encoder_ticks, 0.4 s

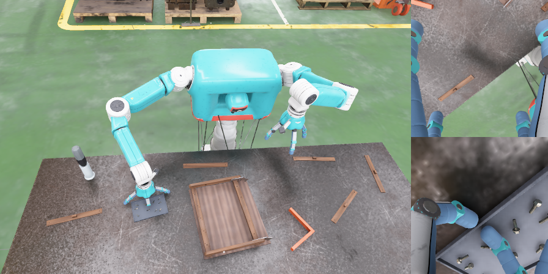R joints 61 72 -70 86 88 -74 15, 492 -437 2, 1 -1 -100, 98 22 1, 9, tips 0 -11 111, 96 0 108, 0 11 111, -96 0 108. L joints 106 42 -56 83 -74 114 -20, 456 118 351, 0 0 -100, 0 -100 0, 126, tips 0 73 123, 73 0 123, 0 -73 123, -73 0 123. Torso joints 355. Base. Camera 1084 -282 1105, -65 10 -76, 10 99 4
2745,2872,1253,3031,3046,1211,2213,9,0,-11,111,96,0,108,0,11,111,-96,0,108,3251,2530,1409,2994,1211,3343,1816,126,0,73,123,73,0,123,0,-73,123,-73,0,123,355,0,0,2048

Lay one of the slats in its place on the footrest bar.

2744,2872,1253,3033,3045,1211,2214,1,0,-6,111,96,0,108,0,6,112,-96,0,108,3250,2530,1409,2993,1211,3342,1816,126,0,73,123,73,0,123,0,-73,123,-73,0,123,355,0,0,2048
